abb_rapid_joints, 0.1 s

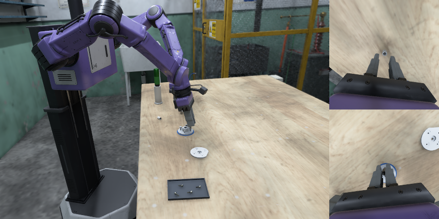R joints 117 12 34 91 -59 -46 -101, 568 -113 48, 24 -1 -97, -6 -100 0, 13. L joints 116 9 40 94 -43 -56 -38, 490 64 44, 0 0 -100, 92 -39 0, 30. Torso joints 702. Camera 683 -969 469, -24 89 -38, 97 24 -5
T_ROB_R: MoveAbsJ [117.3,12.0,34.4,91.2,-59.3,-45.9,-101.1], vmax, fine, tool0;
T_ROB_R: g_MoveTo 13.3;
T_ROB_L: MoveAbsJ [116.4,9.5,39.7,94.2,-43.4,-55.6,-38.4], vmax, fine, tool0;
T_ROB_L: g_MoveTo 30.0;
Set_torso [702.2];

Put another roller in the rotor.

T_ROB_R: MoveAbsJ [116.9,11.8,34.2,91.0,-59.6,-45.6,-101.0], vmax, fine, tool0;
T_ROB_R: g_MoveTo 8.3;
